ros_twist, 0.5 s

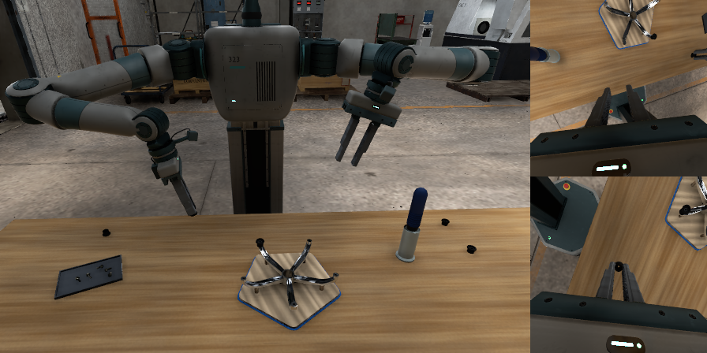R 422 -182 98, 0 26 -97, 97 22 6, 16. L 419 250 242, -1 -31 -95, -5 -95 31, 34. Camera 1173 22 586, -89 1 -46, 2 100 -1

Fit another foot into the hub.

right_twist: {linear: {x: 0.027, y: 0.031, z: 0.029}, angular: {x: 0.60, y: -0.24, z: 0.47}}
right_gripper: {position: 0.007}
left_twist: {linear: {x: 0.026, y: -0.138, z: -0.050}, angular: {x: -0.55, y: 0.42, z: 0.72}}
left_gripper: {position: 0.034}
